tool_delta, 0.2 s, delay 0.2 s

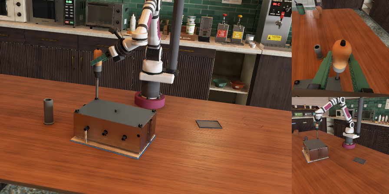R -189 305 1211, -73 53 42, 49 0 87, 35. Camera 1355, 3 35 94, 100 -8 0

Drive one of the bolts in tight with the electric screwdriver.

R497500502500500500489
